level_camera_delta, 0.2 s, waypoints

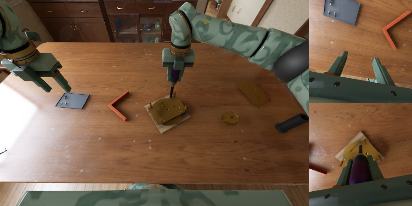R 85 359 381, 0 100 -1, 100 0 -2, 33. L -334 308 277, 0 100 0, 100 0 -1, 60. Base. Head 0 55. Camera 532, 0 82 57, 100 0 0

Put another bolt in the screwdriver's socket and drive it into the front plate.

R493478496500500500467 L500500500 B500500500
